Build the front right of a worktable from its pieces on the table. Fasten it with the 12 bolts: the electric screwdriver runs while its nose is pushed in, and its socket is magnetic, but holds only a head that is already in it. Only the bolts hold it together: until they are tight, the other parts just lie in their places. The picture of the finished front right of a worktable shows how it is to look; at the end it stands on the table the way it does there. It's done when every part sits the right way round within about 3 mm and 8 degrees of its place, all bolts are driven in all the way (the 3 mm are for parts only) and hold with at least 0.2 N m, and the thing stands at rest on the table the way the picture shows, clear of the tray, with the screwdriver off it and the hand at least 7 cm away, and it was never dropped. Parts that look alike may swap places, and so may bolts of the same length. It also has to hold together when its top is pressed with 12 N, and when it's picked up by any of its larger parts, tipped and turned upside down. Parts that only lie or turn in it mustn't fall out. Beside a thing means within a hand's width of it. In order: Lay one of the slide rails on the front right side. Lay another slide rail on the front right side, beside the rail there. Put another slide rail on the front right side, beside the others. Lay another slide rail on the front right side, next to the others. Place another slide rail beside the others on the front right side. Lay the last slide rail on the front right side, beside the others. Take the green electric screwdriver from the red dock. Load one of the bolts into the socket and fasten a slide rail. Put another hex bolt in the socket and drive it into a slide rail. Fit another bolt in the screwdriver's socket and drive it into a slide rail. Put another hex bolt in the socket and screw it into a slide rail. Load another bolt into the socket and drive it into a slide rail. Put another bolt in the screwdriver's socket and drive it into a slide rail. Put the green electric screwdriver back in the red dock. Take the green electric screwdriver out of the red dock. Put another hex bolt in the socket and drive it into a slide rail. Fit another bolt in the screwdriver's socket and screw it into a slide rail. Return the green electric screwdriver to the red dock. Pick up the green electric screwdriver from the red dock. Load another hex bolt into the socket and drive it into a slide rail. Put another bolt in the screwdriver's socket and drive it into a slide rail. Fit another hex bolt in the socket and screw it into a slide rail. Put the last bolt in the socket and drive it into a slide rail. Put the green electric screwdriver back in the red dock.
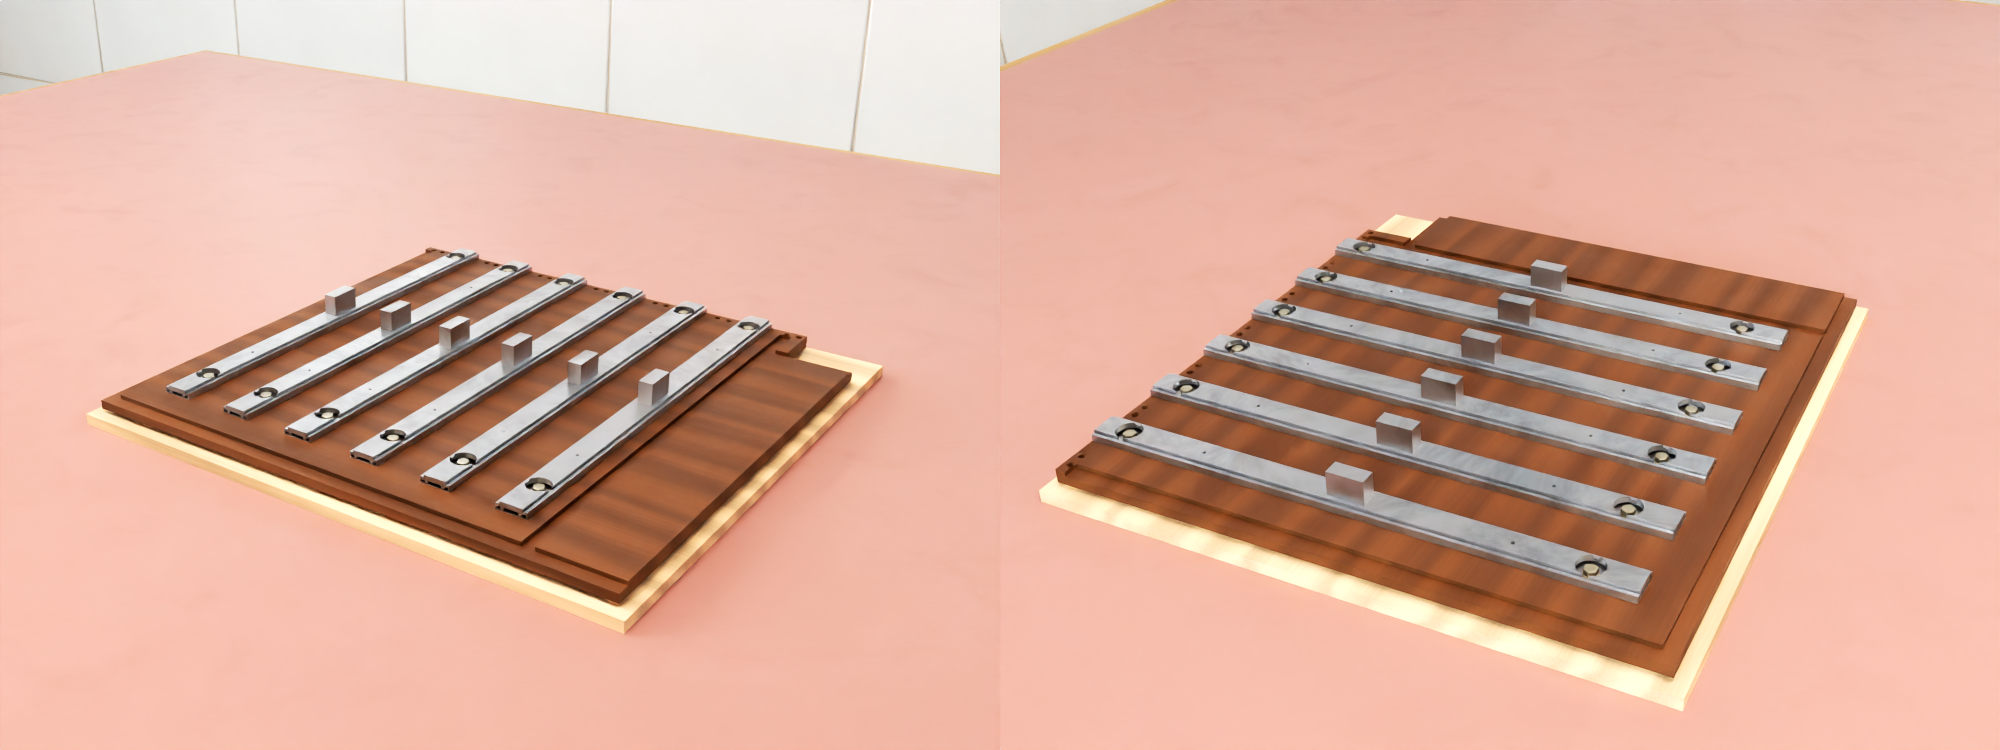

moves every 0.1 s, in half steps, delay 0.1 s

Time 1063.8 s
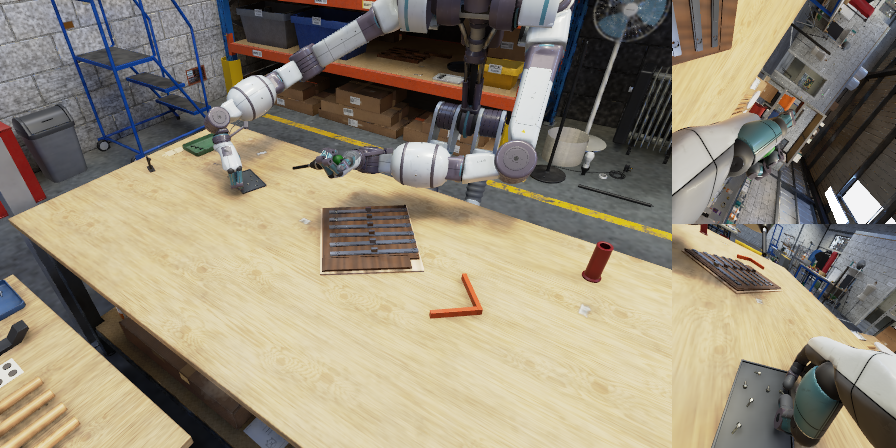C537 R405712588507600500527498404001t524543633i527574635m509555593e468630686 L487639526447418480539455581000t585383598i531445596m507451587e629661532

hold
Ri500499500
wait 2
Rt500501500i500499500
Rt500505500i501495500
hold
Rt500504500i501495500
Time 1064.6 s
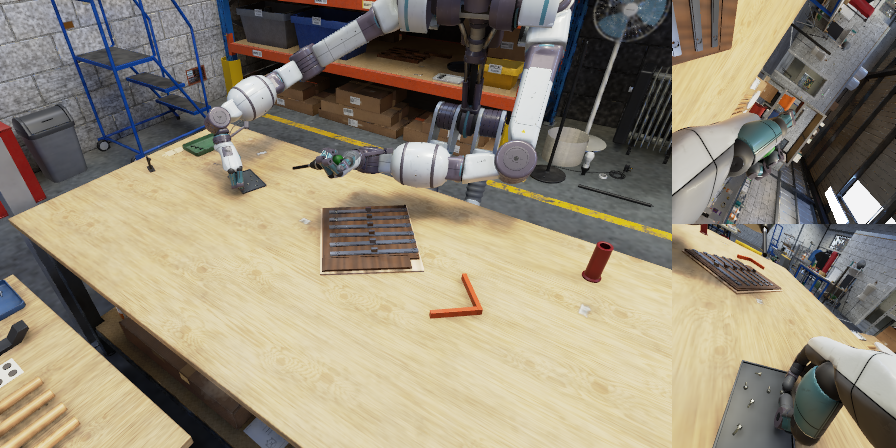C537 R406712588507600500527498404000t524545633i527571635m509555593e468630686 L487639526447418480539455581000t585383598i531445596m507451587e629661532

R500500500t500504500i500495500
R500502500
R500504500t500501500i500499500
R500504500t500502499i500497499m500500499
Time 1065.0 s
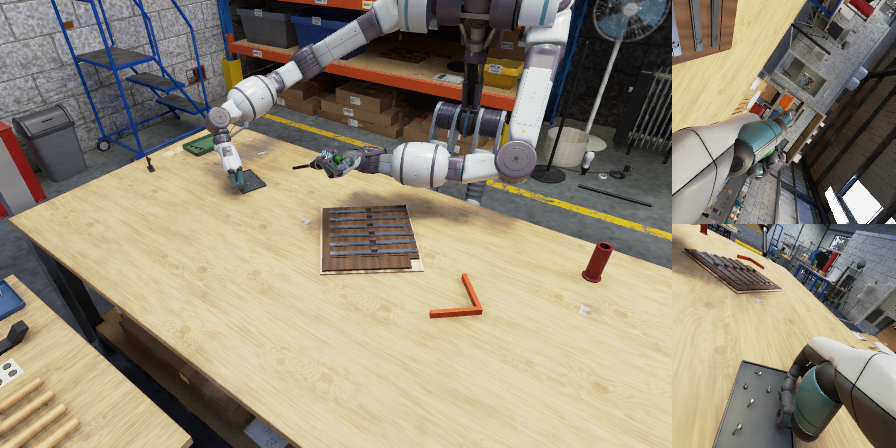C537 R405712588507600500527498404000t524549634i528566636m509555593e468630686 L487639526447418480539455581000t585383598i531445596m507451587e629661532

R500504502i501497498m500499496
hold
Rm500500496
R500504500m500500496
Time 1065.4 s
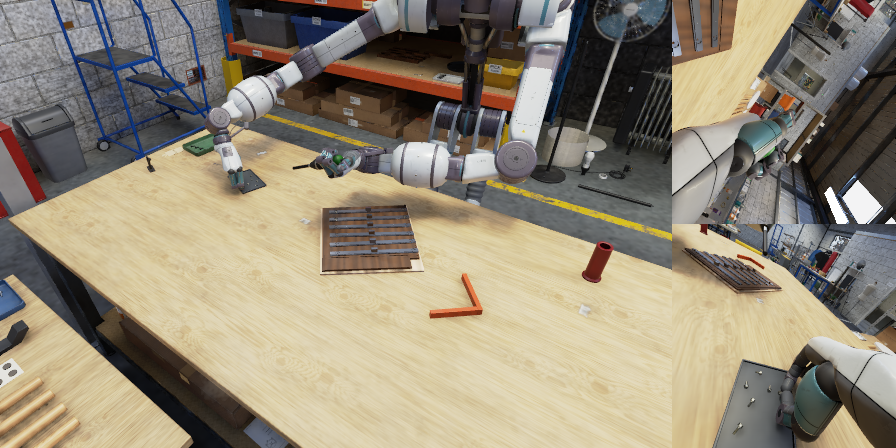C537 R405712588507600500527498404000t524549633i528565635m509554589e468630686 L487639526447418480539455581000t585383598i531445596m507451587e629661532

Rm500500496
Rm500500496
hold
hold
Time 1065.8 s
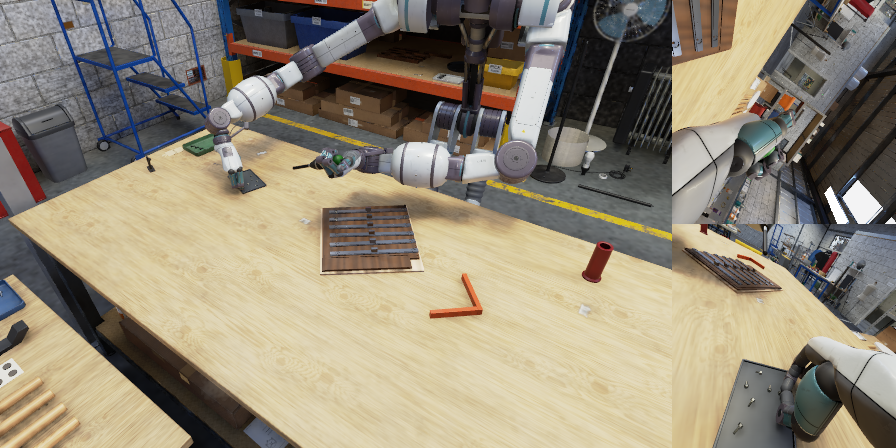C537 R405713588507600500527498404000t524549633i528565635m509554584e468630686 L487639526447418480539455581000t585383598i531445596m507451587e629661532

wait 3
Re526544488
hold
R502502500
R498492498t501502499
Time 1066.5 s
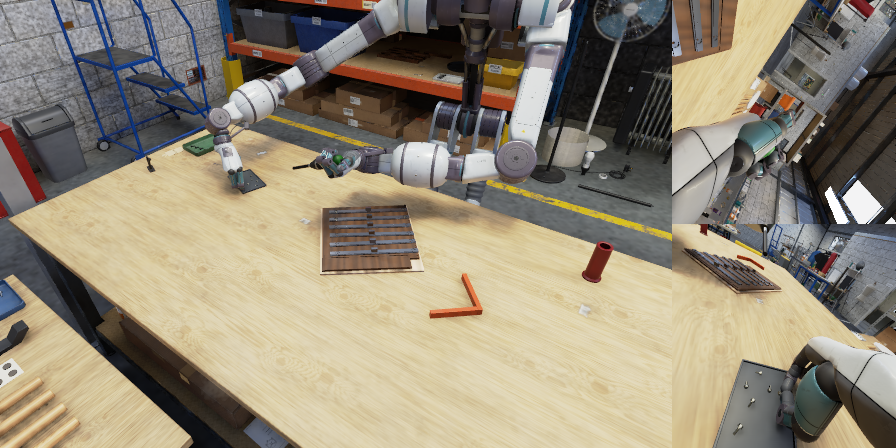C537 R406713588507600500527498404000t524549633i528565635m509554584e472636684 L487639526447418480539455581000t585383598i531445596m507451587e629661532

R498486498
R498480500
R498482502
R498488502
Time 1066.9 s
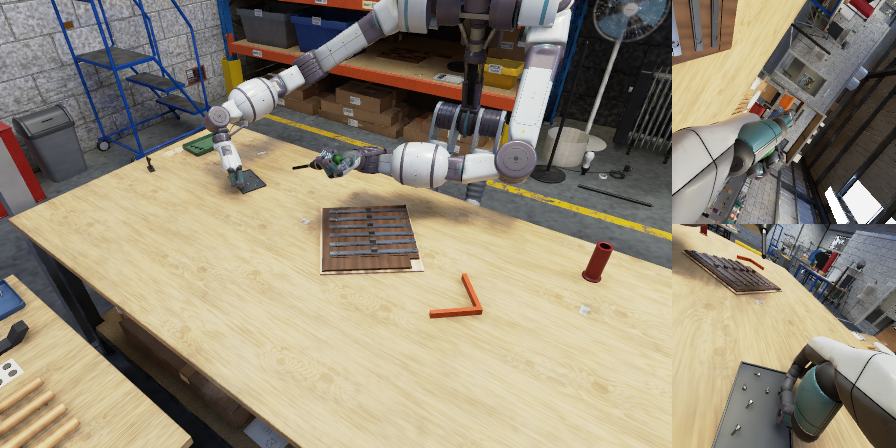C537 R405710588507600500527498404000t524549633i528565635m509554584e471635685 L487639526447418480539455581000t585383598i531445596m507451587e629661532

hold
hold
hold
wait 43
R500492500
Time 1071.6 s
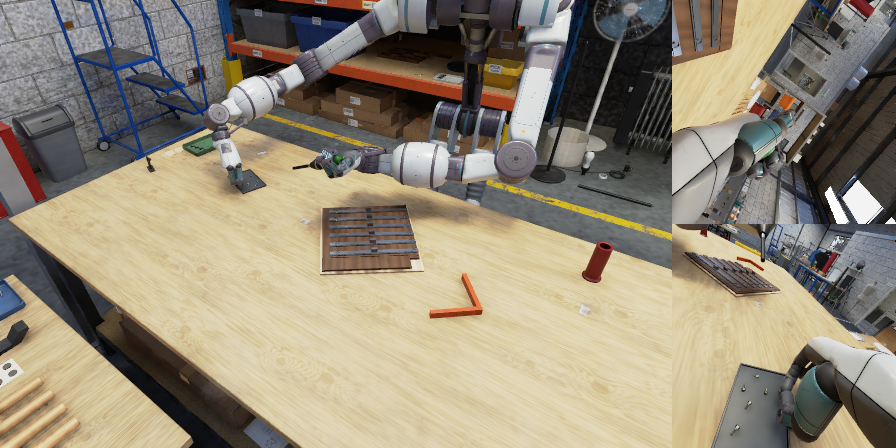C537 R405709588507600500527498404000t524549633i528565635m509554584e471634685 L487639526447418480539455581000t585383598i531445596m507451587e629661532

R502476498
R505468497504506499500
R513470495511514495500
R519478492517518492500
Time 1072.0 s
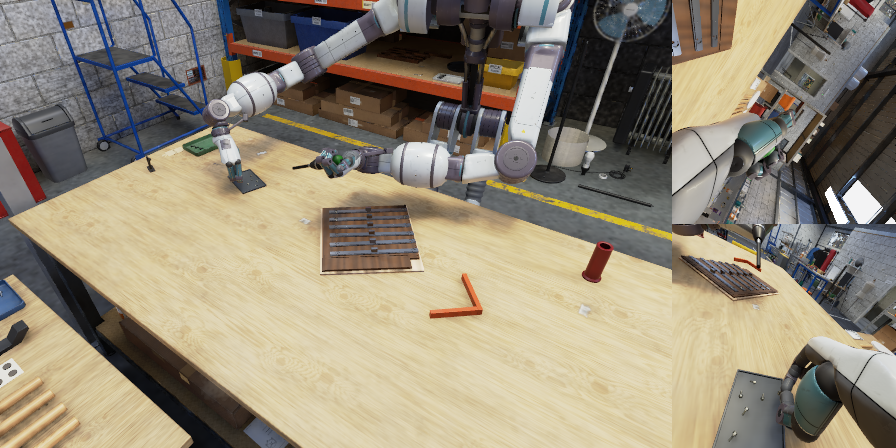C537 R406704588508600503524501403000t524549633i528565635m509554584e470632687 L487639526447418480539455581000t585383598i531445596m507451587e629661532

R518484490517520492500
R519492492517520492500
R520496496517520492500
R519494494517520492500
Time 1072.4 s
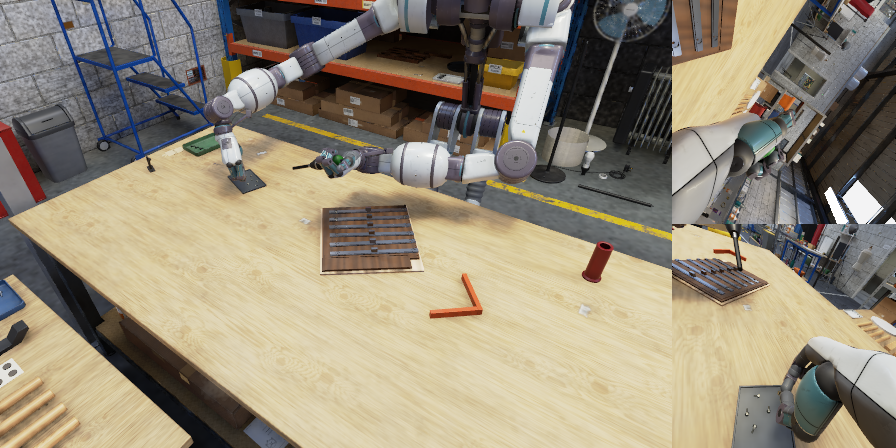C537 R410701586515598514510512401000t524549633i528565635m509554584e468628688 L487639526447418480539455581000t585383598i531445596m507451587e629661532

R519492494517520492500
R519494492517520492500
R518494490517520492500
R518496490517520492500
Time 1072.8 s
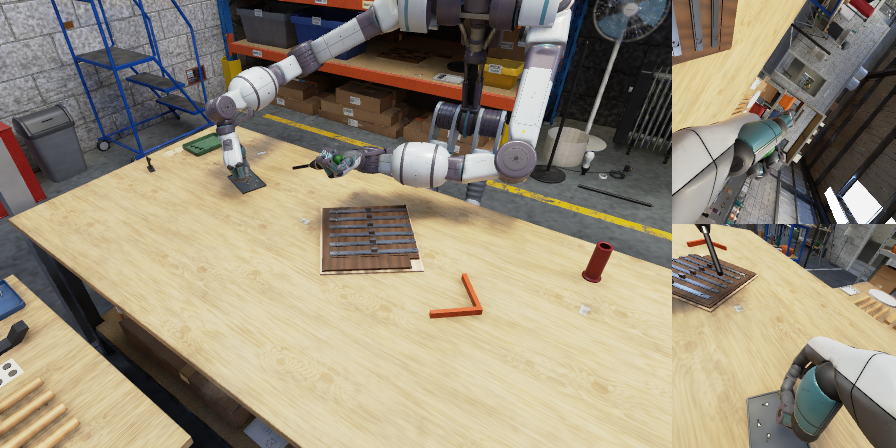C537 R415700585523594523496525403000t524549633i528565635m509554584e467626687 L487639526447418480539455581000t585383598i531445596m507451587e629661532

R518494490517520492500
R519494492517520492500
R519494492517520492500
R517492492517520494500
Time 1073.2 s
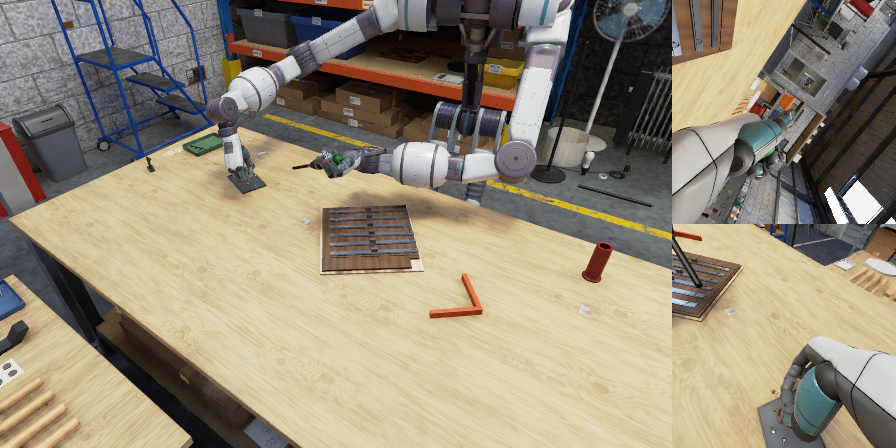C537 R419699584533589531483537409000t524550633i528564634m509554584e465626684 L487639526447418480539455581000t585383598i531445596m507451587e629661532

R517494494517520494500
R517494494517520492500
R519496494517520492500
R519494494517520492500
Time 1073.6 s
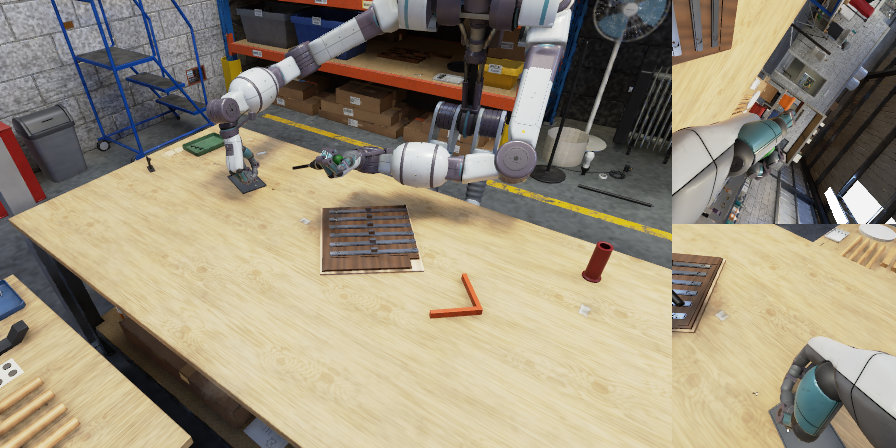C537 R423697583543583536472550418000t524550633i528564634m509554584e464626681 L487639526447418480539455581000t585383598i531445596m507451587e629661532

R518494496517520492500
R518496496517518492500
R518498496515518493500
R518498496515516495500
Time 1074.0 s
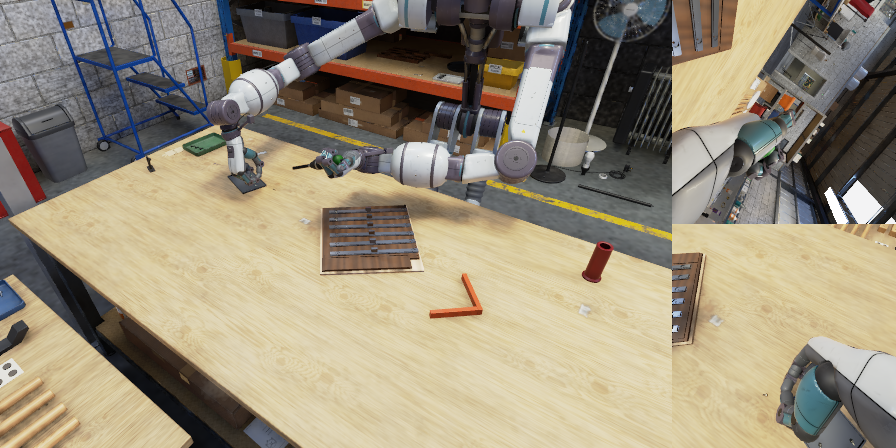C537 R428696582553576538464561429000t524550633i528564634m509554584e464626677 L487639526447418480539455581000t585383598i531445596m507451587e629661532

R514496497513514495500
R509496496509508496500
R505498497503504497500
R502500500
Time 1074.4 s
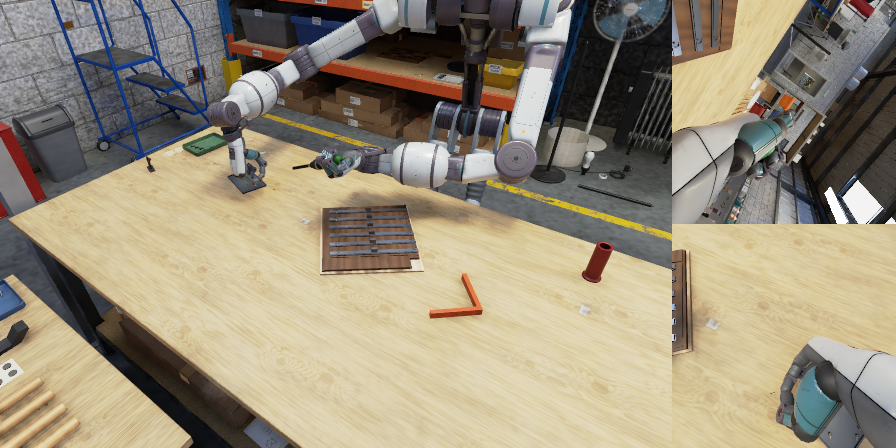C537 R430695581559570540461568438000t524550633i528564634m509554584e464627674 L487639526447418480539455581000t585383598i531445596m507451587e629661532

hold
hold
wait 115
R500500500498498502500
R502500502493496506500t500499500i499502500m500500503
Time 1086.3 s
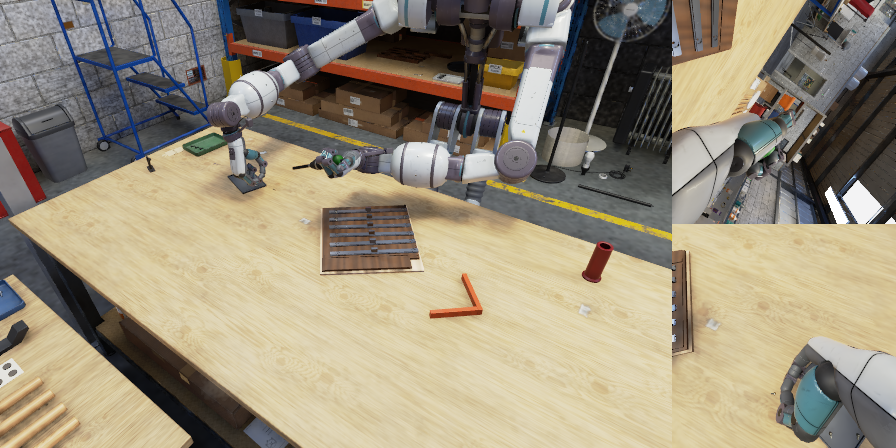C537 R430695581559570539461568438000t524550633i528564634m509554584e464627674 L487639526447418480539455581000t585383598i531445596m507451587e629661532

R505500503486492511500t500495500i499507501m500500507
R508502507478486519500t500493501i498509501m500501508
R510504510471482525500i499507501m500500506
R512506510465480526500t500497500
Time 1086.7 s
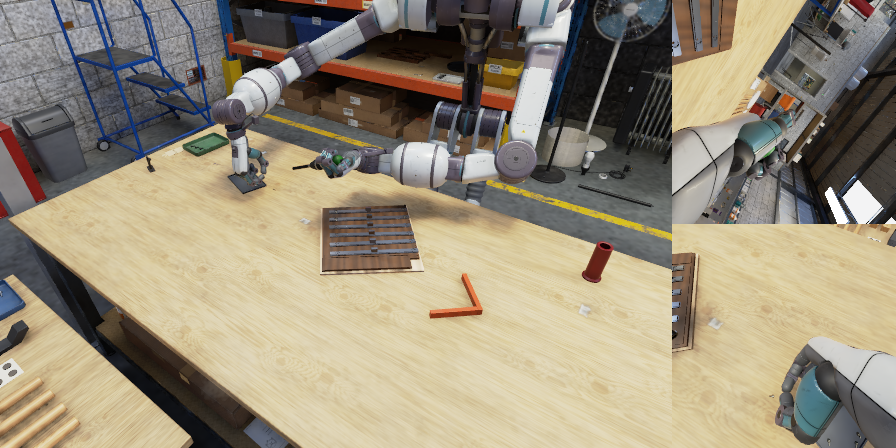C537 R431696581550579536460558429000t524546633i527570635m509554590e464626681 L487639526447418480539455581000t585383598i531445596m507451587e629661532

R512506510463478527500
R512508510463478529500e516464582
R512510510463480529500
R512514510467480526500
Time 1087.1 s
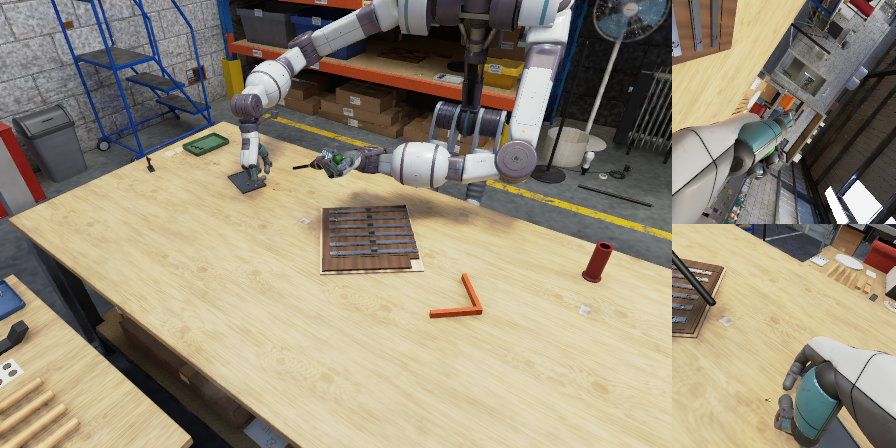C537 R432698582527594520463529412001t524543633i527573636m509554593e467619699 L487639526446418480539455581000t585383598i531445596m507451587e629661532

R510522510470482523500
R508532508475486518500
R506542509482492512500
R503540503491496506500
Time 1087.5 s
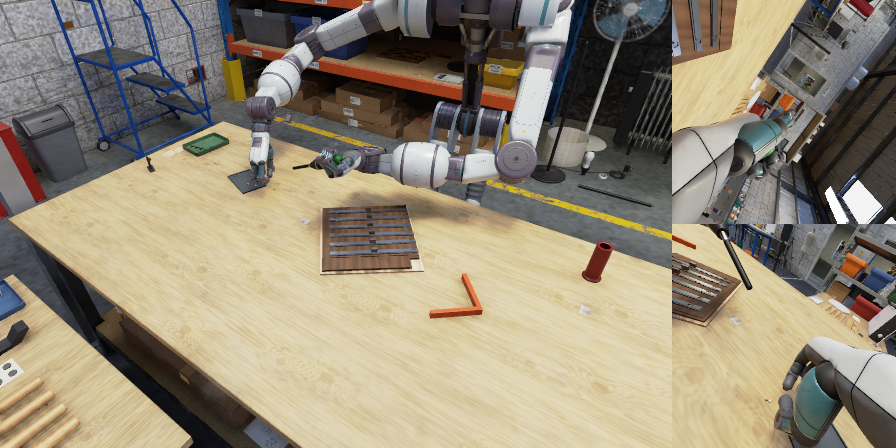C537 R433703583509600501473504404001t524543633i527574636m509554593e473618710 L487639526446418480539455581000t585383598i531445596m507451587e629661532

R502534500
R502518498
hold
hold
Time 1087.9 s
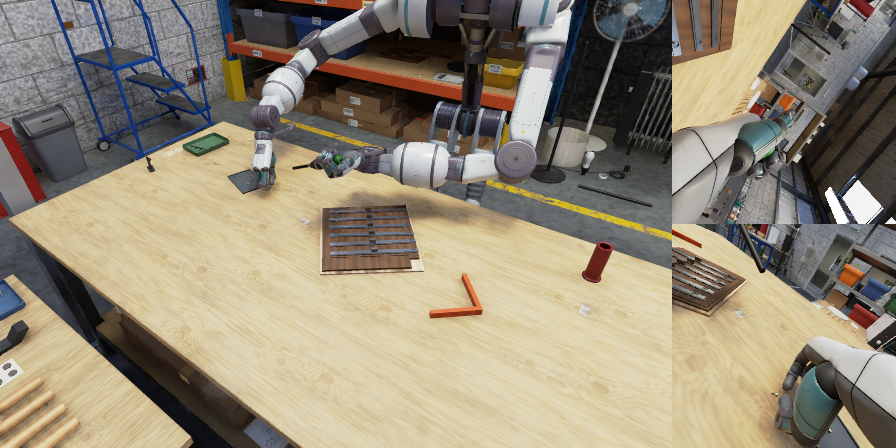C537 R434710583506600498475499403001t524543633i527574636m509554593e476623711 L487639526447418480539455581000t585383598i531445596m507451587e629661532

hold
hold
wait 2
R500500500
hold
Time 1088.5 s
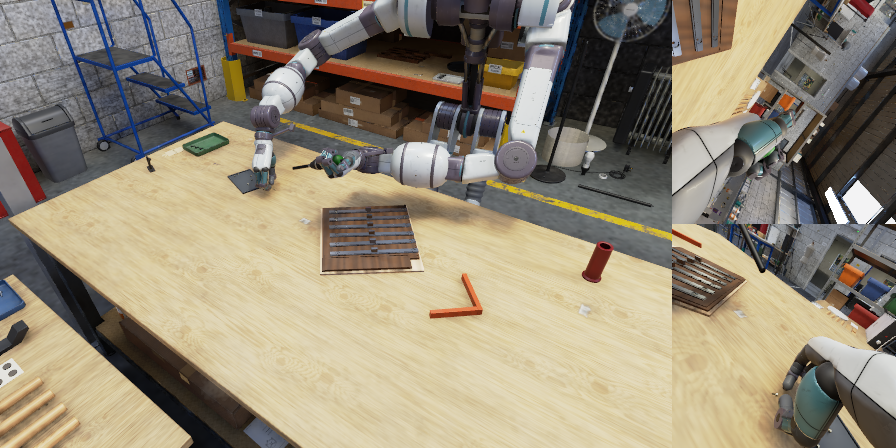C537 R434710583506600498474499403001t524543633i527574636m509554593e476623711 L487639526447418480539455581000t585383598i531445596m507451587e629661532

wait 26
R502500500
R507502496
R515504495
R513506495
R506506499t500502500i500499500
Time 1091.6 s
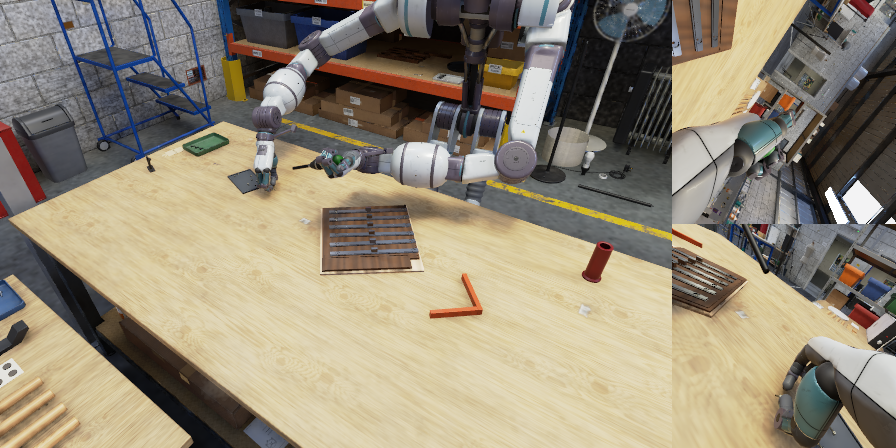C537 R436710583506600498474499403001t524543633i527574636m509554593e477624711 L487639526447418480539455581000t585383598i531445596m507451587e629661532

R502508500
R500508500
Ri500499500
R500500500498498500500
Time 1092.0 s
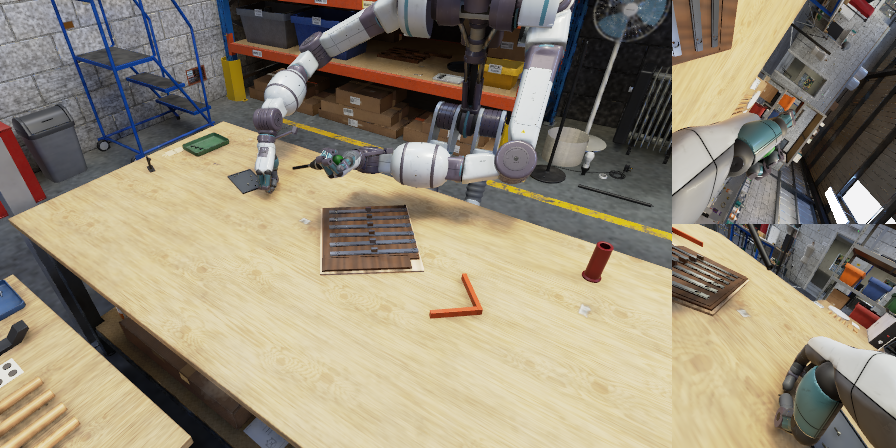C537 R436712582506600498474499403000t524545633i527573636m509554593e477625710 L487639526447418480539455581000t585383598i531445596m507451587e629661532

R502500500500486500500
R500500498500472500500
R497498495500466500500
R499502496500464500500
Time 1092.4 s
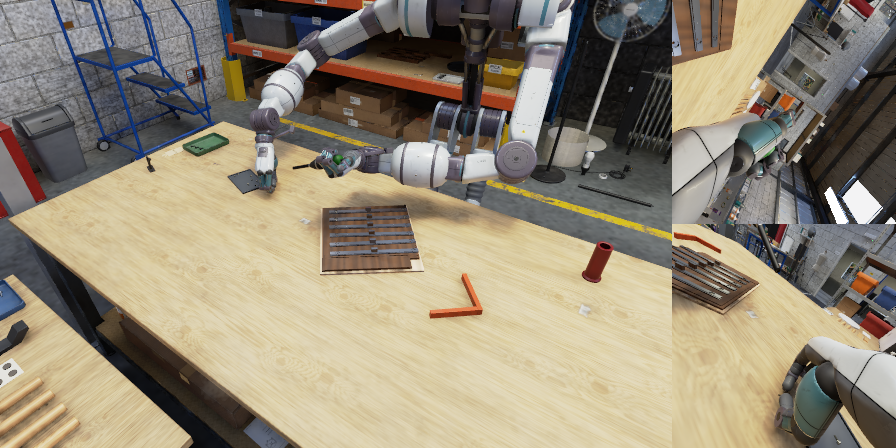C537 R436712582506600498488499401000t524545633i527572636m509554593e475624709 L487639526447418480539455581000t585383598i531445596m507451587e629661532

R499500496500464500500
R501500496500464498500
R503500493500464498500
R503502493500464500500
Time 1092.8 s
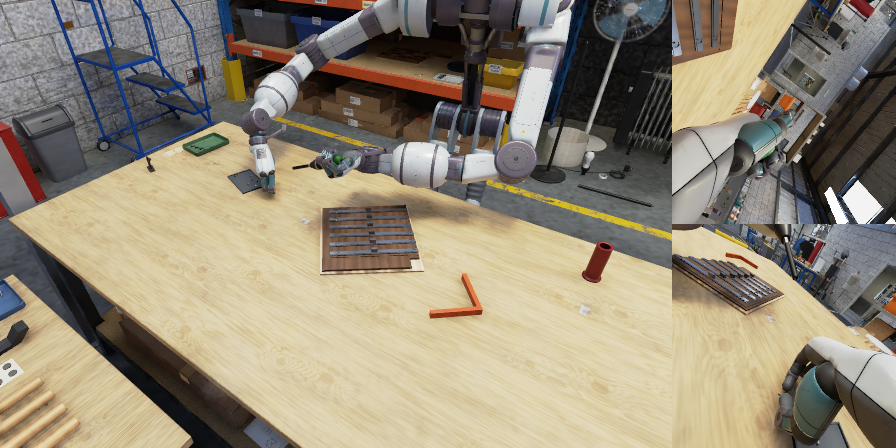C537 R436712581506600499515499401000t524545633i527572636m509554593e473625703 L487639526447418480539455581000t585383598i531445596m507451587e629661532

R503500493500464500500
R503498493502464500500
R503500493502464500500
R503498495502464500500
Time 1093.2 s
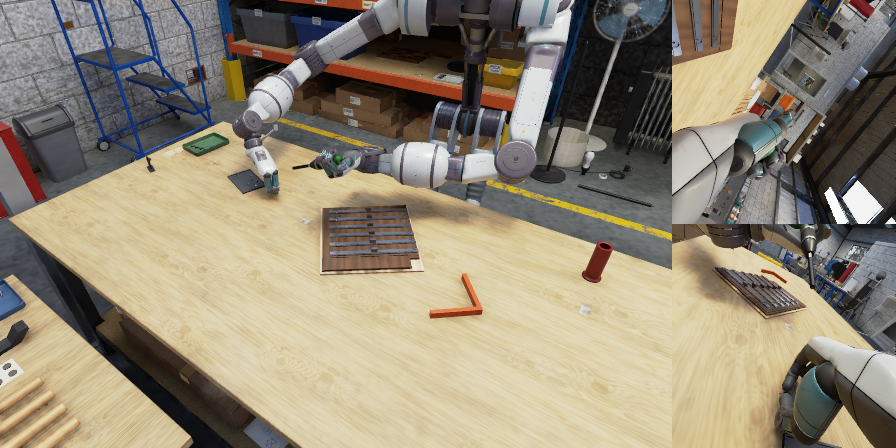C537 R437712580506600501541499409000t524545633i527572636m509554593e472629696 L487639526447418480539455581000t585383598i531445596m507451587e629661532

R503498495502464500500
R503498495500464500500
R503500495500464500500
R503500495502464500500
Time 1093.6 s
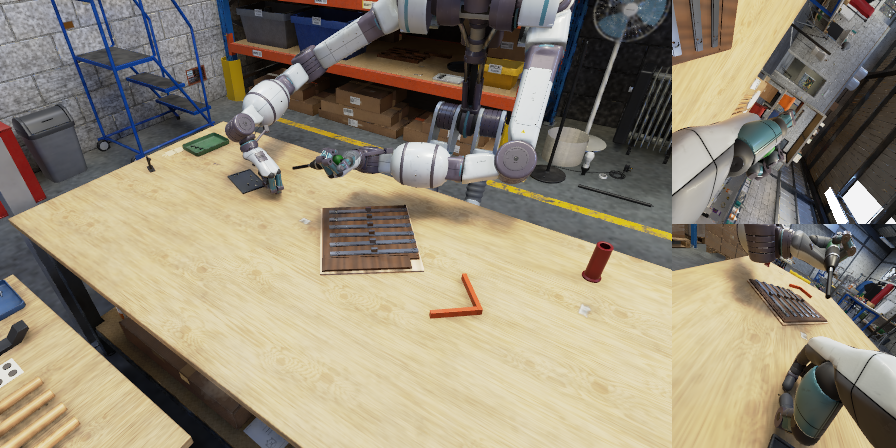C537 R437712579505600502564498423000t524545633i527572636m509554593e470632688 L487639526447418480539455581000t585383598i531445596m507451587e629661532

R503498495502464500500
R503500497502464500500
R503500497502466500500
R505500497502466500500
